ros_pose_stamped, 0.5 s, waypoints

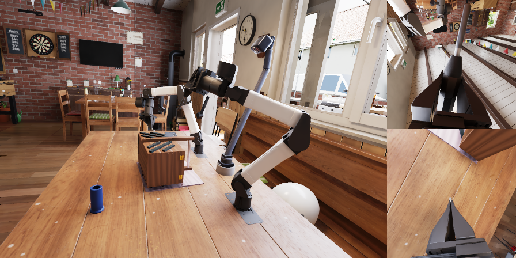R 371 -377 153, 14 42 -90, 69 61 39, 1. L 246 53 444, 35 -92 18, 88 39 27, 34. Camera 474 923 483, -28 -93 -24, -96 27 7
right_pose: {position: {x: 0.3713, y: -0.3769, z: 0.1528}, orientation: {x: -0.383, y: -0.896, z: -0.225, w: 0.019}}
right_gripper: {position: 0.0014}
left_pose: {position: {x: 0.2464, y: 0.0528, z: 0.4438}, orientation: {x: 0.435, y: 0.471, z: -0.343, w: 0.686}}
left_gripper: {position: 0.0342}

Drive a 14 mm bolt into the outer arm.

right_pose: {position: {x: 0.3836, y: -0.1954, z: 0.2083}, orientation: {x: -0.445, y: -0.825, z: -0.324, w: 0.127}}
right_gripper: {position: 0.0000}
left_pose: {position: {x: 0.2465, y: 0.0528, z: 0.4439}, orientation: {x: 0.434, y: 0.472, z: -0.343, w: 0.686}}
left_gripper: {position: 0.0227}
